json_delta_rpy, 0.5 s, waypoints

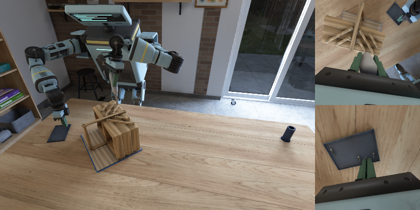R 530 -170 794, 1 0 -100, -94 -34 0, 2. L 461 160 1078, 19 -16 -97, -65 -76 0, 33. Base. Camera 1212 565 1468, -82 -18 -54, -21 98 0

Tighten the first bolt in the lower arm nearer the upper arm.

{"right": {"position": {"x": 1.5, "y": 0.1, "z": -1.1}, "rotation": {"roll": 0.0, "pitch": 0.1, "yaw": 0.0}, "grip": 0.04}, "left": {"position": {"x": 2.8, "y": -0.6, "z": -9.7}, "rotation": {"roll": 0.2, "pitch": -0.3, "yaw": -0.1}, "grip": 0.00}, "base": {"forward": 0.1, "left": 0.1, "turn_left": 0.0}}
